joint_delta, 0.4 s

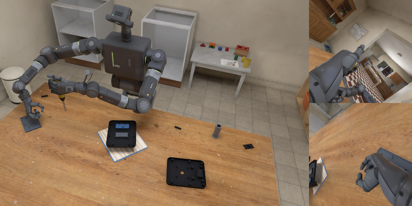R joints 45 70 -54 70 131 -64 15, 462 -387 84, -24 88 -41, 85 -2 -53, 3, tips 17 33 107, 18 60 108, 6 43 74, -10 40 66, -21 39 60. L joints 58 -1 -52 90 53 -21 81, 470 -251 394, -27 -96 10, -96 25 -15, 0, tips 66 -95 79, 22 -46 80, 5 -41 78, -11 -42 76, -29 -48 75. Torso joints 265. Base. Camera 1317 509 1126, -75 -17 -65, -28 96 7

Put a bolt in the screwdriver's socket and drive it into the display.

R477537534517433573291499t500501500i500500500m500500500r500501499l500500500 L502501500500499496501500t499499501i500501496m500500495r500499497l500500499 B500500500
